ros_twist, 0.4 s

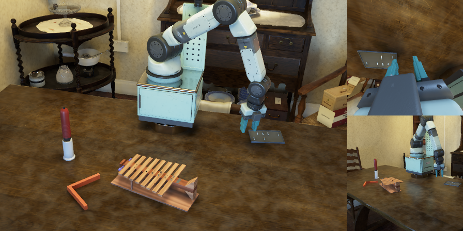R 96 360 95, -16 -8 -98, 47 -88 0, 42. Camera 1684 339 1072, -84 -16 -51, -21 98 4

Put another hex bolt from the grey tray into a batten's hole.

twist: {linear: {x: -0.151, y: 0.131, z: -0.082}, angular: {x: 0.14, y: -0.43, z: -0.81}}
gripper: {position: 0.042}
